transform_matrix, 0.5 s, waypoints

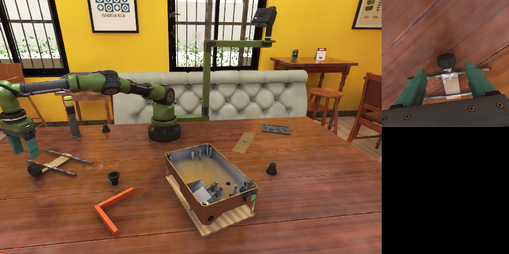R 310 -491 114, 0 0 -100, -47 -88 0, 70. Camera 1075 -6 535, -90 12 -42, 13 99 1
matrix: 0.884 -0.467 -0.001 0.310 -0.467 -0.884 0.004 -0.491 -0.002 -0.003 -1.000 0.114; gripper: 0.070

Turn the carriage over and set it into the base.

matrix: 0.880 -0.474 0.000 0.302 -0.474 -0.880 0.004 -0.488 -0.002 -0.004 -1.000 0.034
